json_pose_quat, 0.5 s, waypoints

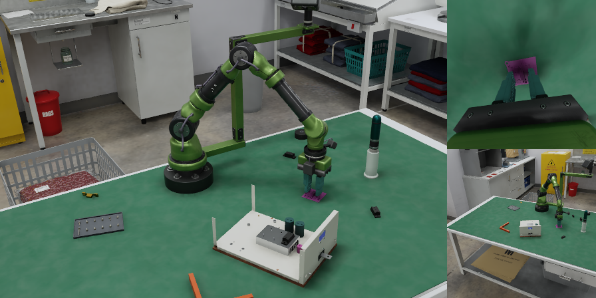R 297 309 23, -1 1 -100, 90 43 0, 29. Camera 1417 -569 905, -79 40 -46, 47 88 -4
{"arm": {"position": [0.297, 0.309, 0.023], "rotation": [0.005, -0.533, -0.846, -0.001], "gripper": 0.029}}

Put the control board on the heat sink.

{"arm": {"position": [0.299, 0.309, 0.022], "gripper": 0.019}}
